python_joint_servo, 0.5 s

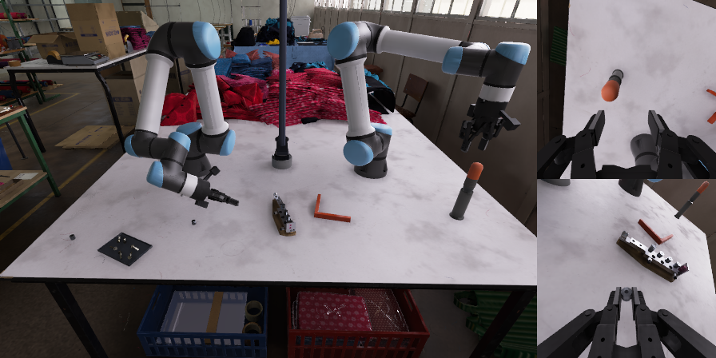R joints -13 11 133 106 44 14, 415 -190 73, -24 79 -56, 75 52 41, 15. L joints -50 -17 112 95 89 -35, 399 615 290, 1 -1 -100, 26 -97 1, 60. Camera 1267 -17 686, -85 -3 -52, -3 100 -1
right.servo_j([-0.234, 0.186, 2.316, 1.857, 0.772, 0.246])
right.gripper.move(0.015)
left.servo_j([-0.880, -0.293, 1.963, 1.661, 1.560, -0.617])
left.gripper.move(0.060)

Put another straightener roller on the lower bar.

right.servo_j([0.023, 0.339, 2.229, 2.004, 0.556, 0.851])
right.gripper.move(0.013)
left.servo_j([-0.936, -0.259, 1.928, 1.667, 1.571, -0.673])
